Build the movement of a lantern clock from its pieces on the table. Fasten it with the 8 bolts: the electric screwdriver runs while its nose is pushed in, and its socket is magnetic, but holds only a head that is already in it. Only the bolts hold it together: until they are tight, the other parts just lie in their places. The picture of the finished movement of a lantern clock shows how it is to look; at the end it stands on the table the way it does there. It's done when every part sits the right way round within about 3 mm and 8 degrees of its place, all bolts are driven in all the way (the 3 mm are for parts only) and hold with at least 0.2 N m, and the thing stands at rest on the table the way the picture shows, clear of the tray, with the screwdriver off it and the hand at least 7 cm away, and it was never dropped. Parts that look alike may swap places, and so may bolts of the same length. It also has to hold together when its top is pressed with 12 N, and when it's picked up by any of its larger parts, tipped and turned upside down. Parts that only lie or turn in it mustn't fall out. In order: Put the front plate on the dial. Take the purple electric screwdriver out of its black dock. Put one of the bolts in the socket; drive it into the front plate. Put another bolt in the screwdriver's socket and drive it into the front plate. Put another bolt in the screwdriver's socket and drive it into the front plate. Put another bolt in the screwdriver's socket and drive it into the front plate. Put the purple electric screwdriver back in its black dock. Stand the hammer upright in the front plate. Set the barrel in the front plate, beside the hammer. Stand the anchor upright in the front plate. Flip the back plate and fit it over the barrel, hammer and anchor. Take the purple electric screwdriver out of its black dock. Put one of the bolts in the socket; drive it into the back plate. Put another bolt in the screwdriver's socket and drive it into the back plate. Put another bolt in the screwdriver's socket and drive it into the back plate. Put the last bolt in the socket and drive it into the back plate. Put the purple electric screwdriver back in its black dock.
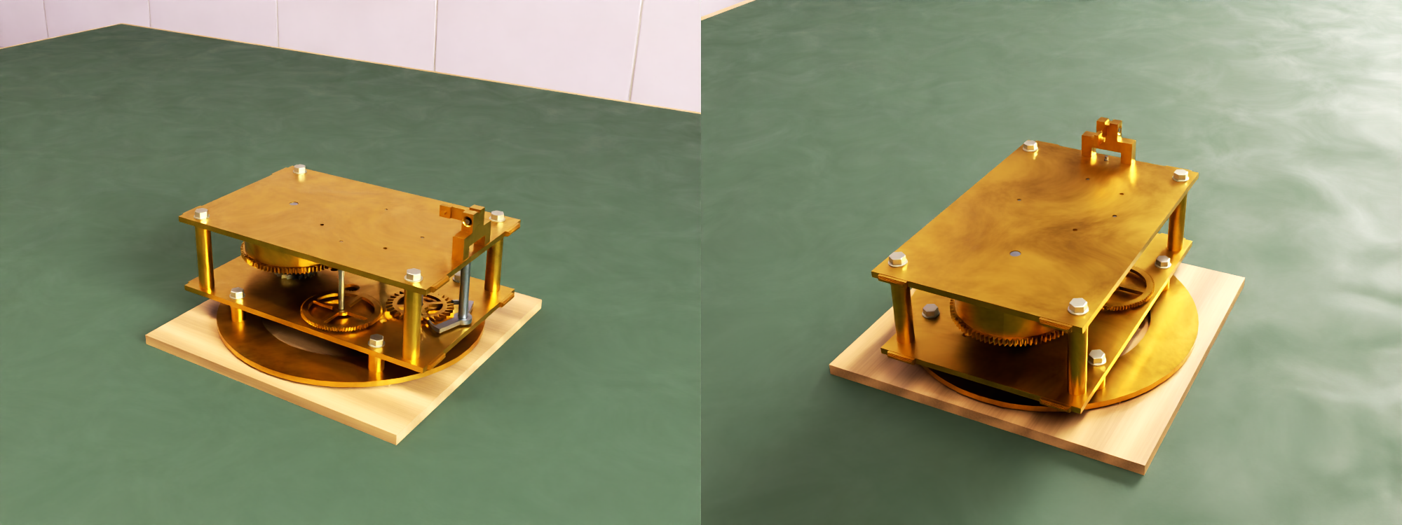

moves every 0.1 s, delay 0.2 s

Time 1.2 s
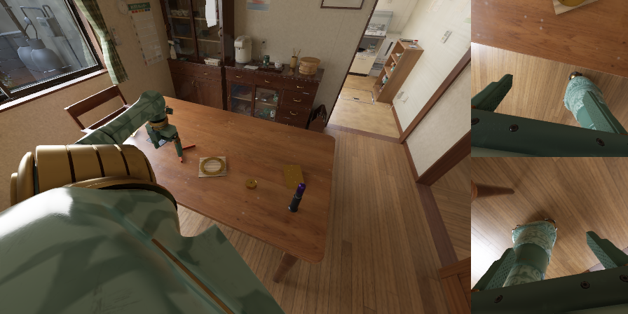C543 R604643238500600500563500423110e552615197 L431627394500600500591500457110e411573324 E550544

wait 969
E487503
E461509
E426516
E395523
E374528
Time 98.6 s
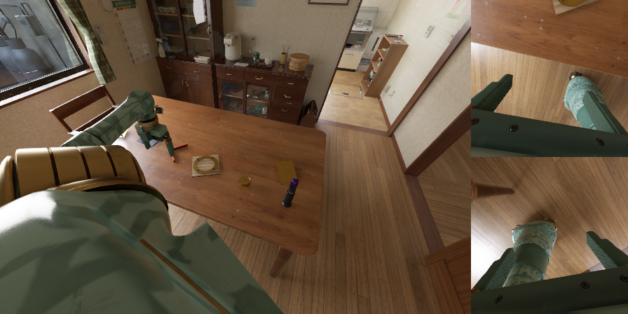C545 R603642247500600500570500428110e555614202 L417626388500600500594500465110e403573317 E546545

E367529
E377527
E402522
E438514
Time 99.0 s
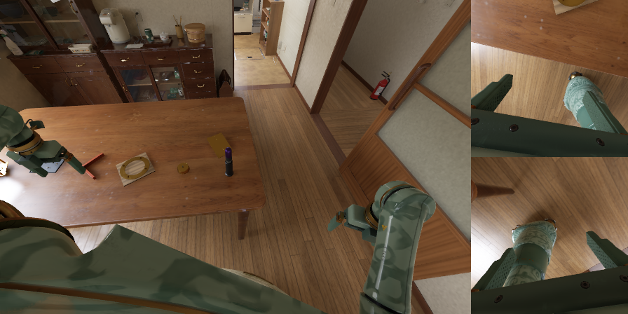C551 R581640298500600500596500472110e562612234 L350624328500600500599500516110e373571259 E516551

hold
hold
hold
hold
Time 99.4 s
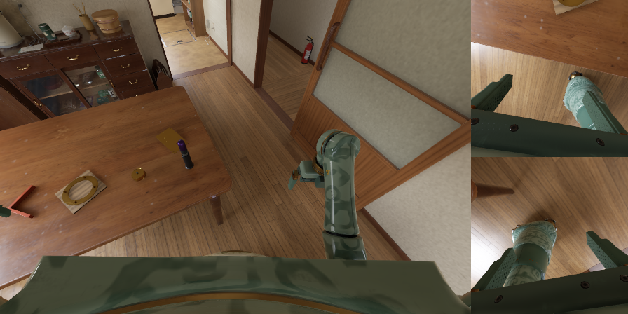C555 R560639318500600500600500499110e559611252 L330623284500600500591500542110e371570225 E500555

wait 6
R500495505502500500500e519499503 L500498500
R499490506e557494508 L501494500
R500485499499500500500e578486513 L501486500
R503478493e568480516 L501477500
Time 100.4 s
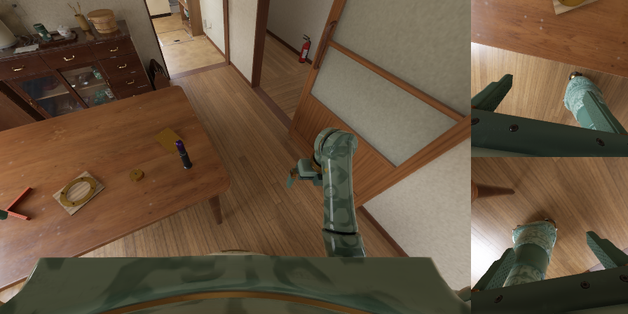C555 R560638320500600502600500499110e569610254 L330623284500600500590500543110e371570224 E500555

R502468495 L500472500
R501460499 L499473499
R501458500 L499478500
R501461500 L500483500
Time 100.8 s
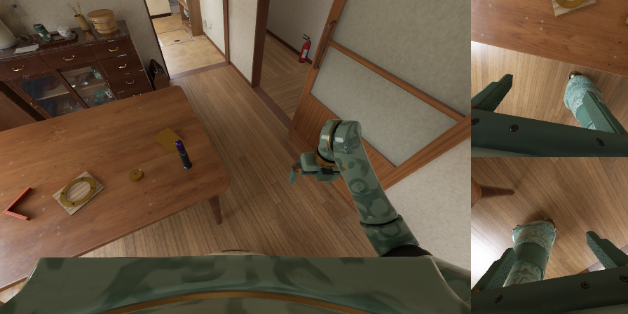C555 R560627319501600501600499500110e595599263 L330613284500600501590500543110e368565223 E500555

R501469499 L501489500
R499478499
R498486499
R499493500
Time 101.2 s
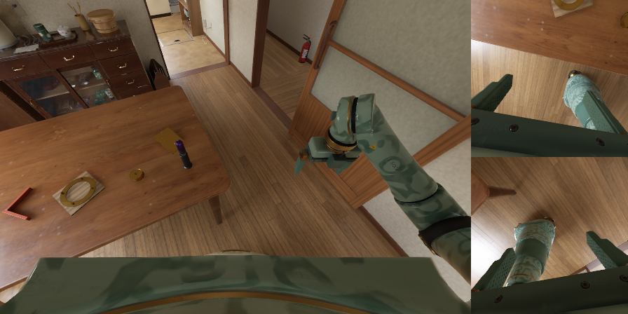C555 R560613318501600500600499500110e605588271 L330607284500600500590500543110e367562223 E500555

hold
hold
hold
hold
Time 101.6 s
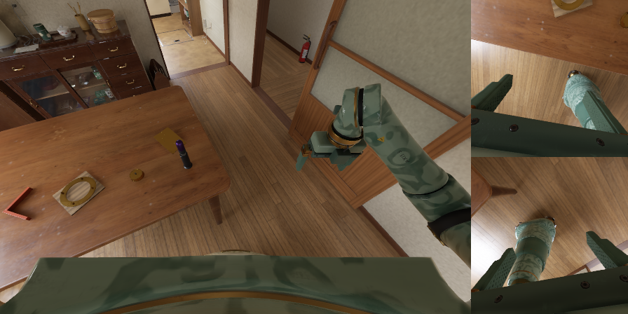C555 R560610319500600500600500500110e606586272 L330607284500600500590500543110e368562223 E500555

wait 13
L500500500
R500503499 L500503499
R500508499e501507500 L500507499
R500512500e502512502 L500512500e498507498
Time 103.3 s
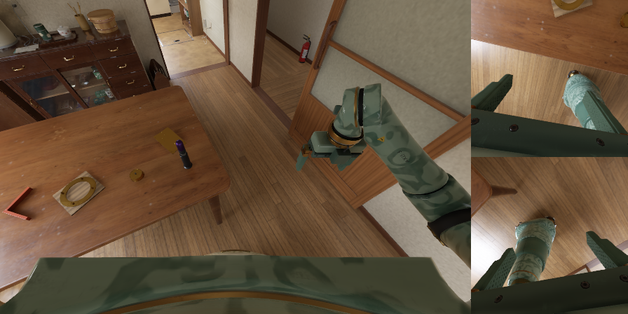C555 R560610319500600500600500500110e606586272 L330607284500600500590500543110e368562223 E500555

R500515500e502516503 L500515500
R500518500e501519501 L500518500
R500523500e501522501 L500522500
R501526500e501526502 L500525500e499521499
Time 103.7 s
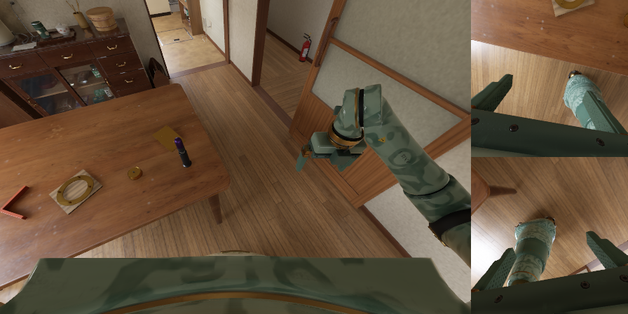C555 R560610318500600500600500500110e607585272 L330607283500600500590500543110e367560222 E500555

R501529500e502529502 L500529500e498523499
R500531500e502533503 L500531500e499528499
R500534500e503537505 L500534500e499533500
R500536500e505540508 L500536500e498536499
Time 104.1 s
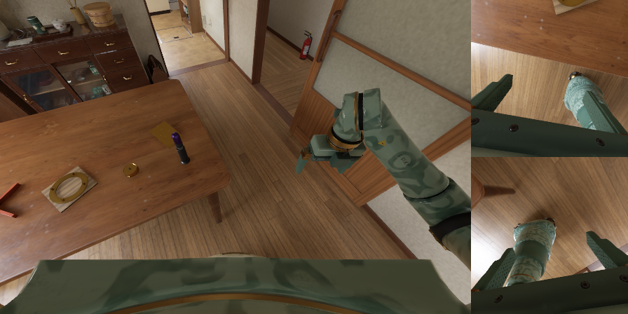C555 R560612317500600500600500500110e607585271 L330609282500600500590500543110e367559221 E500555

R500538499e507544510 L500537500e497538499
R500539499e509548513 L500538500e496540498
R500539499500500501500e511552517 L500539500e494542497
R501539499e513556521 L500539500e493543497
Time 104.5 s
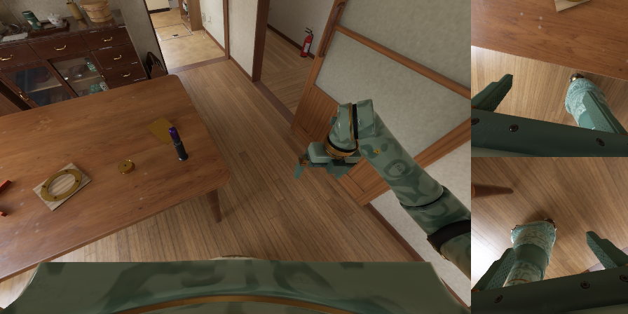C555 R560618316501600499600499499110e606588267 L330615281500600500590500543110e369563220 E500555

R501539500e516560525 L500539500499500500500e491544496
R501539499e519563529 L500538500e489544495
R501538499e522566532 L500537500e488545493
R501536499e525568536 L500535500e487544492
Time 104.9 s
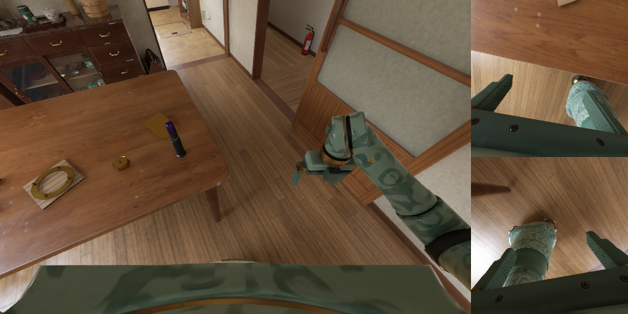C555 R560625313501600498600499500110e604593263 L330622278500600500590500543110e371570219 E500555

R501534498e527570539 L500533500e485543491
R501532498e529571541 L500531500e484542491
R501530499e531571543 L500528501e484540490
R501527499e532570545 L500524501e483537490
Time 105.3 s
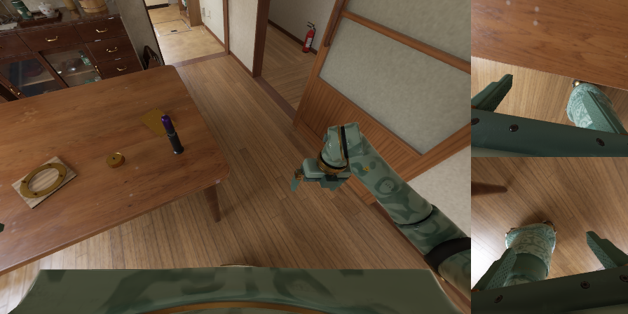C555 R560629311501600498600499500110e604593260 L330626276500600500590500543110e373571218 E500555

R501525499e532568546 L500521500e483533489
R502523499501500502500e532566546 L500518499e483529489
R502519498500500502500e531562545 L500514500e483525489
R502514498e530556543 L500510500500500500500e484520490
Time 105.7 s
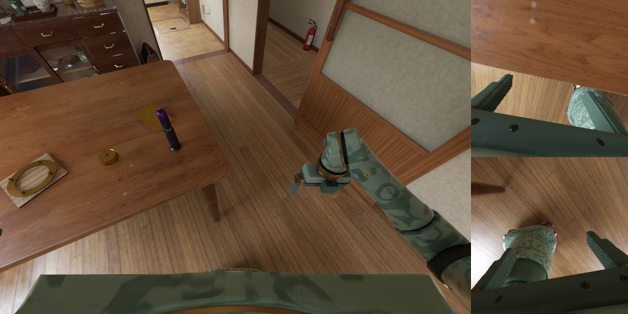C555 R559630308502600497600498500110e604594257 L330626273500600500590500543110e373571215 E500555

R501510499e528549541 L500506500e485514490
Re525541537 Le487508492
R501501499501500502500e522534533 Le489505494
Re519527528 Le491504495
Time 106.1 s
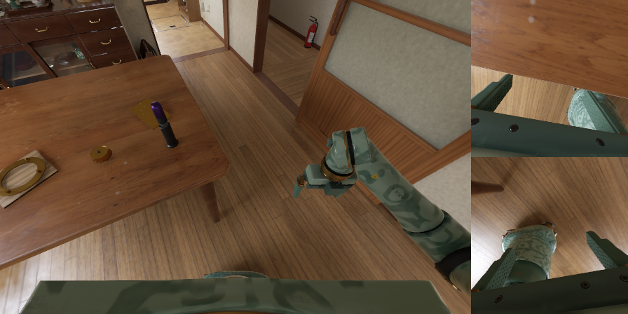C555 R559625305501600497600499500110e606592256 L330620269499600500590500543110e372567210 E500555

Re515521523 Le493502496
Re511516517
R501500499e507510512 Le497501499
hold
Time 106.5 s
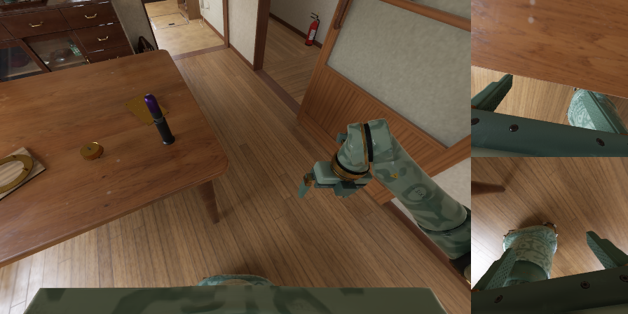C555 R560615300500600497600500500110e610588258 L330610265499600500590501543110e370557205 E500555

hold
hold
hold
hold
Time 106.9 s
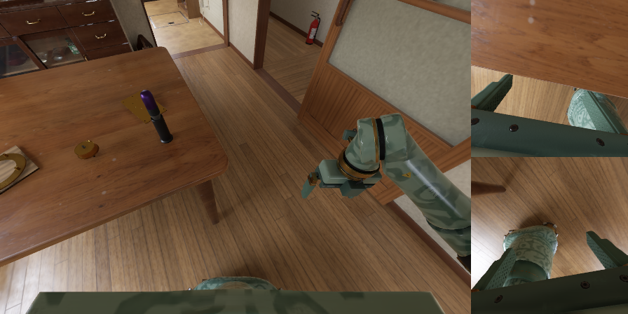C555 R560611298500600498600500500110e612586259 L330606263500600500590500543110e369554203 E500555

hold
hold
hold
hold
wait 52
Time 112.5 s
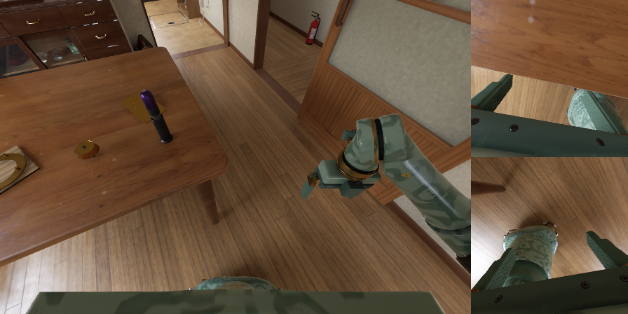C555 R560612298500600497600500500110e612587259 L330606263500600500590500543110e369554203 E500555

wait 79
B500501500
B501504501
B501509503
B502513505
B502518507
B503522508
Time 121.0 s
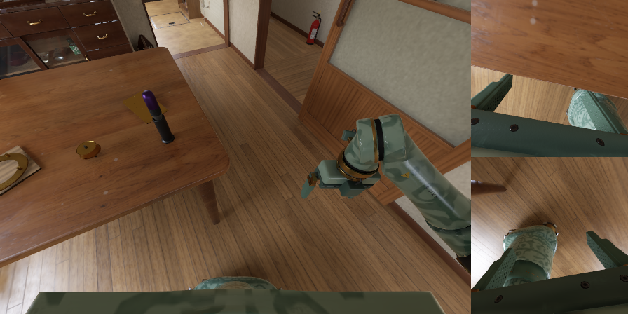C555 R560612298500600497600500500110e611587259 L330606263500600500590500543110e369554203 E500555

B504527509
B505531511
B505536512
B505539514
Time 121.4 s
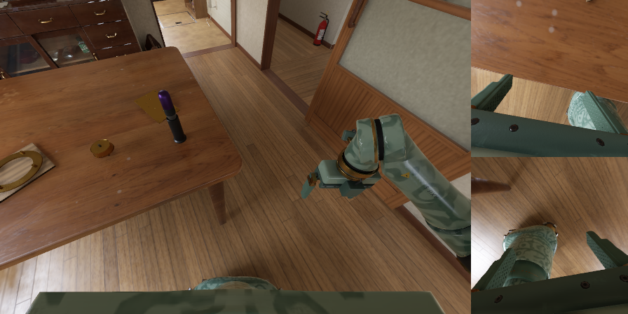C555 R560612298500600497600500500110e609587260 L330606263500600500590500543110e367554202 E500555

B505543515
B506546516
B507550517
B507553518
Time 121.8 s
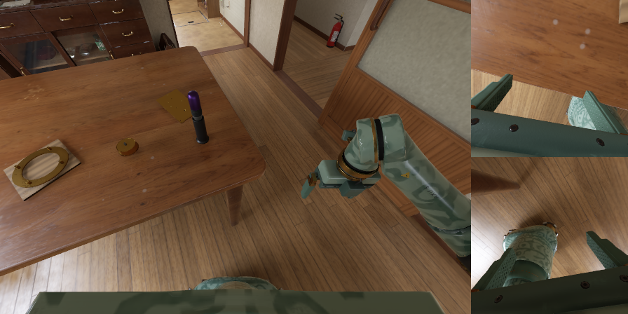C555 R560612298500600497600500500110e612587259 L330606263500600500590500543110e369554203 E500555

B507555519
B507558520
B507560521
B508561522
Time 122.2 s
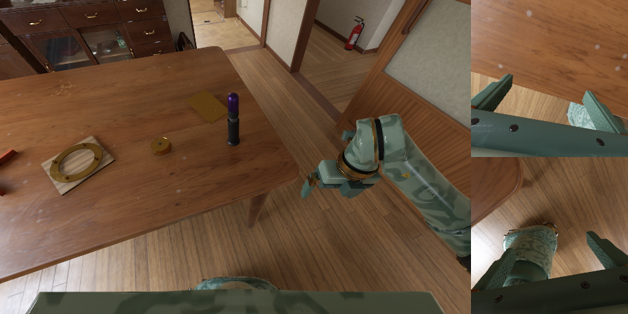C555 R560612298500600497600500500110e612587259 L330606263500600500590500543110e369554203 E500555

B508563522
B508564522
B508565522
B508565523
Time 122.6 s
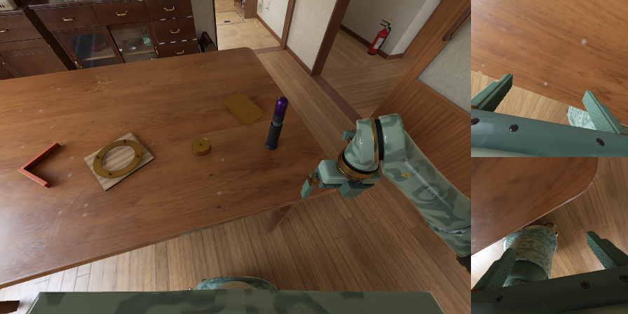C555 R560612298500600497600500500110e608587260 L330606263500600500590500543110e366554202 E500555

B508565523
B508564523
B508564522
B508563522
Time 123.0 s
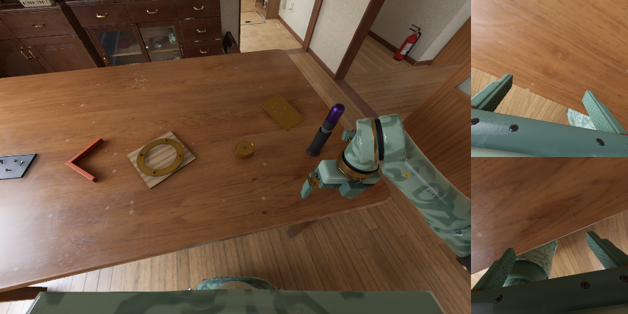C555 R560612298500600497600500500110e612587259 L330606263500600500590500543110e369554203 E500555

B508561521
B508559521
B507558520
B507556519
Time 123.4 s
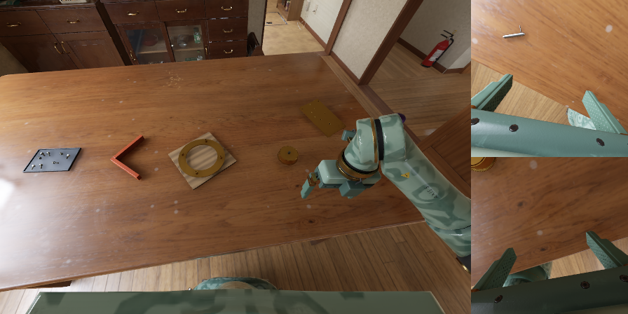C555 R560611298500600497600500500110e612587259 L330606263500600500590500543110e369554203 E500555

B507553518
B506550518
B506546516
L500499499 B506543515
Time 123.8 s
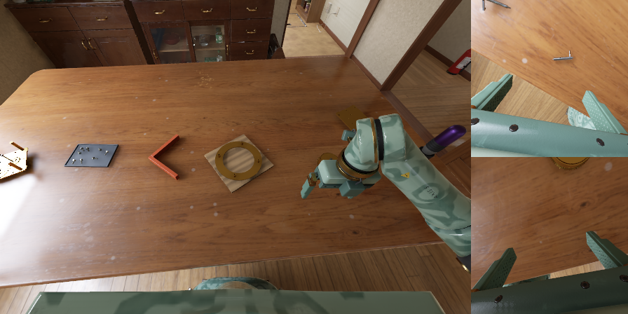C555 R560611298500600497600500500110e609587260 L330606263500600500590500543110e367554202 E500555

B505539514
B505535512
B504531511
B504528510
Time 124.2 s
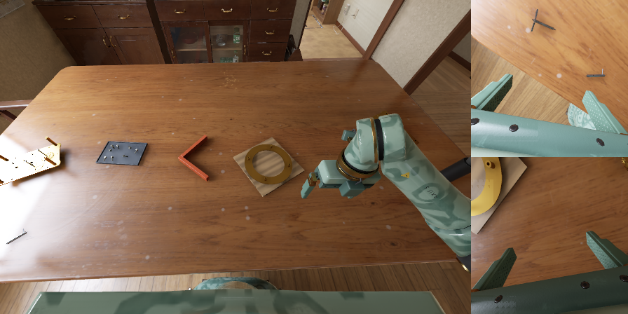C555 R560611298500600497600500500110e612587259 L330606263500600500590500543110e369554203 E500555

B503523508
B503518506
B502513504
B501509503
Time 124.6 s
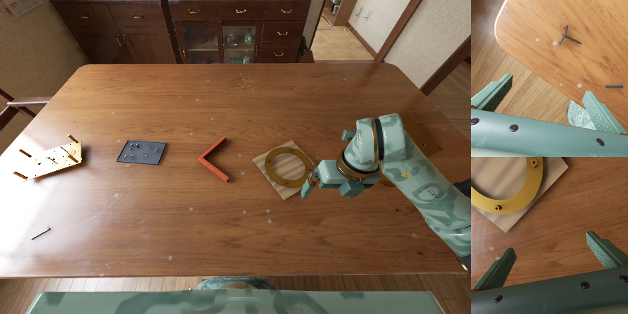C555 R560611298500600497600500500110e611587259 L330606263500600500590500543110e369554203 E500555

hold
hold
hold
hold
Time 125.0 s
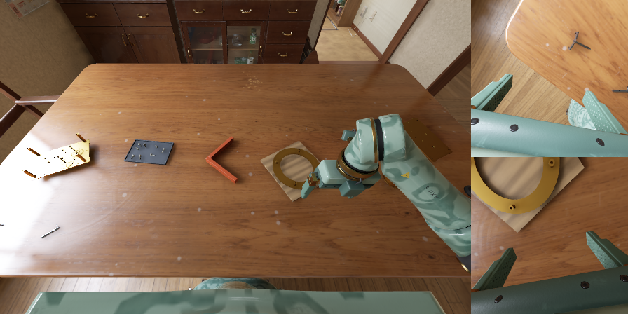C555 R560611298500600497600500500110e612587259 L330606263500600500590500543110e370554203 E500555

hold
hold
hold
hold
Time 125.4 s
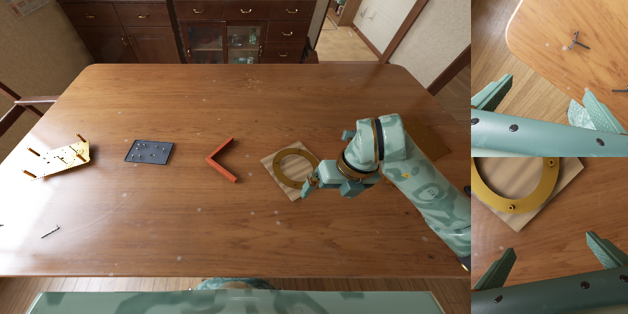C555 R560611298500600497600500500110e612587259 L330606263500600500590500543110e369554203 E500555

hold
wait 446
L501500501500499500500
L502499506500496500500e499503505
L504499514500492500500e497505510
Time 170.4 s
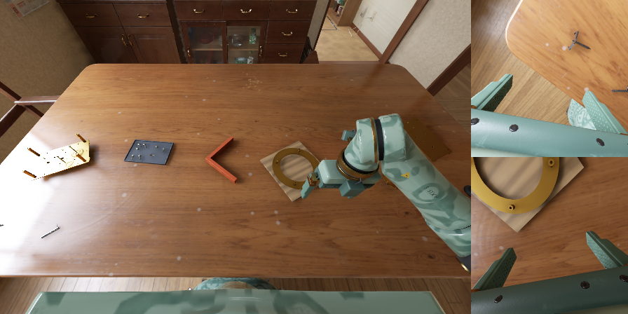C555 R560612298500600497600500500110e612587259 L330606263500600500590500543110e369554203 E500555

L506501524500486500500
L509502533500481500500
L512501542501476500500
L514502546501473500500
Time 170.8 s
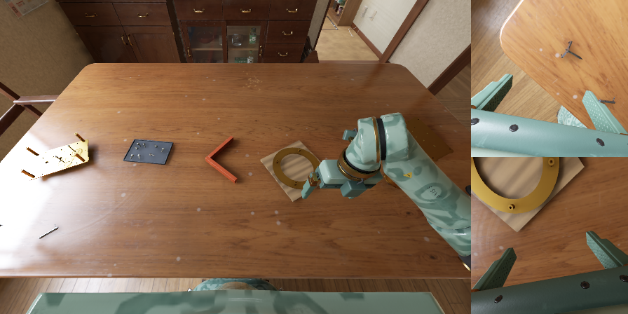C555 R560610298500600497600500500110e612586259 L332605270500600500583500556110e368553206 E500555

L515503548500471500500
L515504548500471500500
L514503547501472500500
L514503546501473500500e498471546
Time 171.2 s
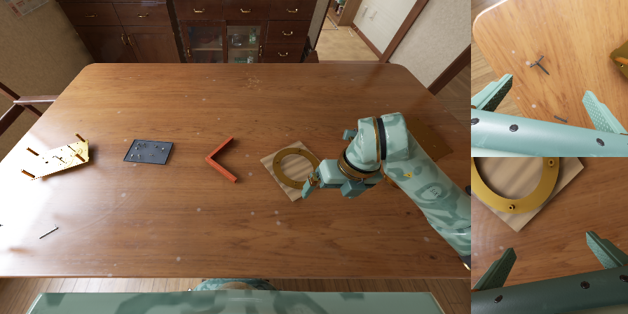C555 R560610298500600497600500500110e612586259 L338607290500600499554501584110e363546220 E500555

L514502548501472501500
L514501549501471501500e508469555
L514502550501471500500
L514502550501471500500
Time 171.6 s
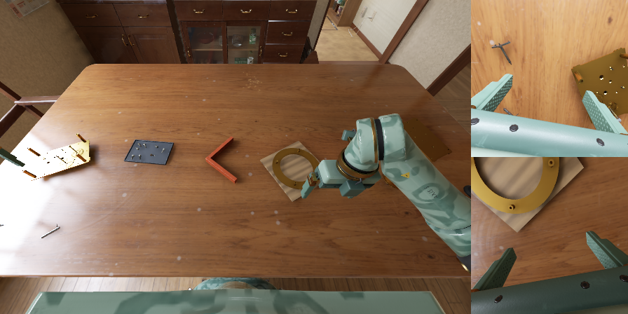C555 R560612299500600497600500500110e612587259 L345610313499600499510501599110e363533247 E500555

L514504548501472500500
L513505544502475500500
L511507534502481501500
L508508522501487501500
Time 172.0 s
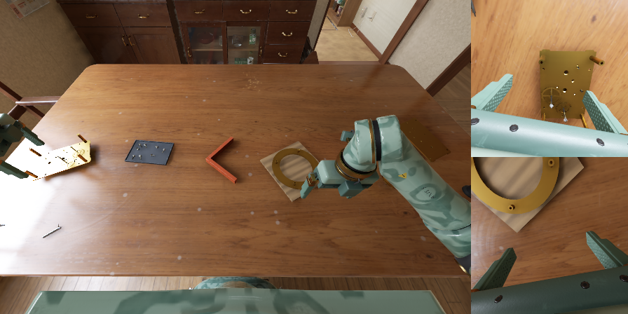C555 R560613299500600497600500500110e611587258 L350612331500600499474501597110e370529266 E500555

L503507512501493500500
L500505505
L499502501
hold
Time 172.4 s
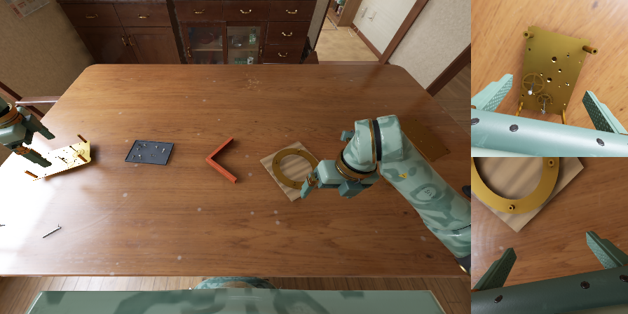C555 R560613299500600497600500500110e611587258 L352615340500600500459500591110e377531278 E500555

hold
hold
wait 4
Le503496503
hold
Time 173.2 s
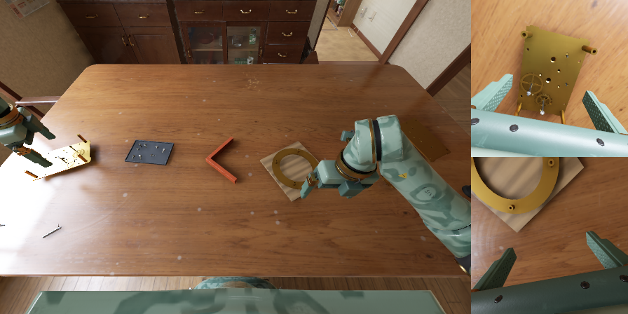C555 R560613299500600497600500500110e611587258 L352615340499600501459499591110e377531278 E500555

hold
hold
hold
hold
hold
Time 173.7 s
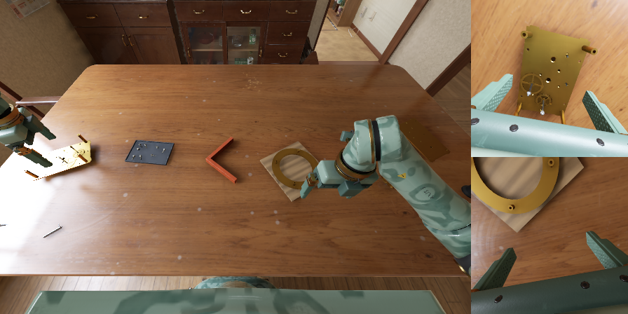C555 R560613299500600497600500500110e611588258 L352616340499600501459499591110e378530279 E500555

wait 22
L500501499
L501504500
L502509500
L503513501e514497517
L502512500
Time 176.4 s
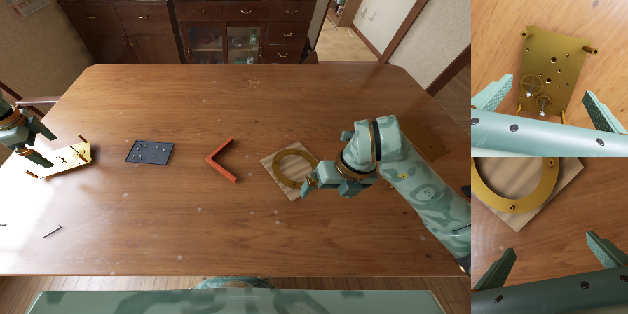C555 R560613299500600497600500500110e611588258 L353618340500600501459499591110e379531280 E500555

L500505500
hold
hold
hold
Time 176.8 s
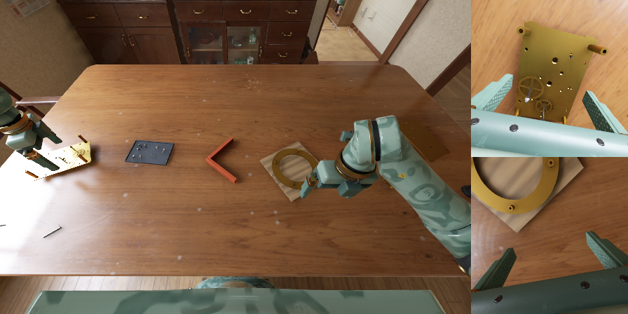C555 R560613299500600497600500500110e611588258 L353621340500600501459499591110e382530284 E500555

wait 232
R500498501501500500500 L501498500
R500494505504500500500 L501494500
R501489511508500500500 L501487499
R501480519514500500500 L500476499
R500472526519500500500e495504507 L501467499e491483487
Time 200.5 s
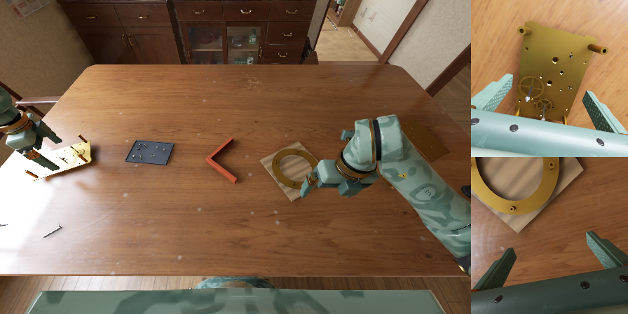C555 R560612300500600500600500500110e611587259 L354620340500600501459499591110e382530284 E500555

R500466531523500500500 L501461499e489484483
R500463533525500500500e487509507 L500460499
R500462533526500499500 L500460499
R500466531524500499500 L501467498
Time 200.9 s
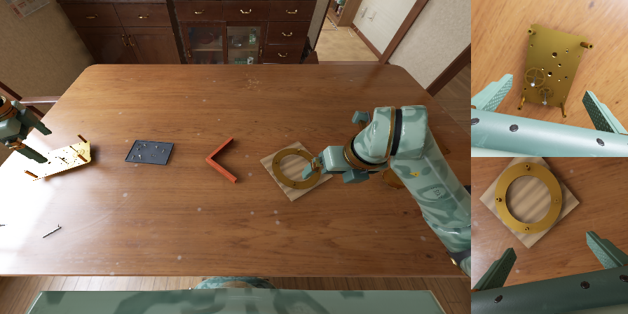C555 R560602310500597525600500500110e609588261 L354608340499600501459499591110e378523278 E500555

R500466530523500499500 L501476500
R500470525520500500500e471519500 L500486499
R500478518515500500500
R500487510510501500500e478514498
